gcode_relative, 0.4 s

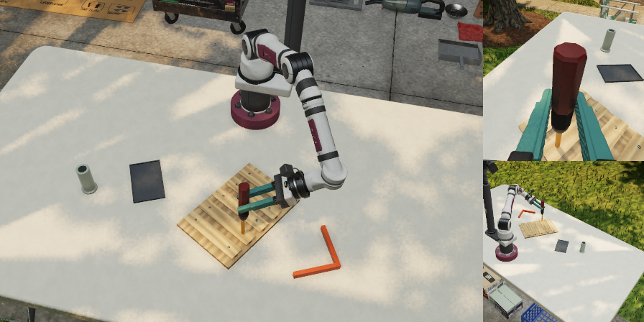R 499 69 175, 26 -87 -42, -96 -28 -1, 28. Camera 1216 227 1241, -62 -14 -77, -23 97 1

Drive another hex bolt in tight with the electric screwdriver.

G91 G1 X-0.6 Y-0.6 Z4.2 A0.0 B0.0 C0.0 S0.0
